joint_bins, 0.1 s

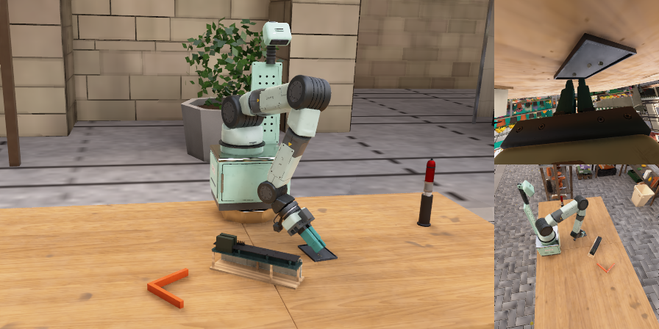R joints -22 67 -11 135 -28 -74 -1, 385 137 33, 55 54 -64, -70 72 0, 10. Camera 1820 -398 693, -94 20 -26, 20 98 3

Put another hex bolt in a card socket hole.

128 129 128 127 128 128 128 27
